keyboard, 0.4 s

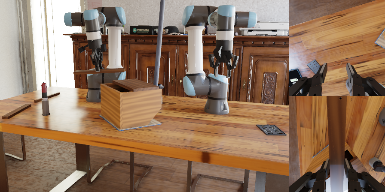R -248 193 1592, 10 99 10, 17 -12 98, 36. L 361 189 1345, 0 100 0, -82 0 57, 49. Camera 491, 0 22 98, 100 0 0

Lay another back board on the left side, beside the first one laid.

R> d34 r12 s18 i1 e16 j1 x8
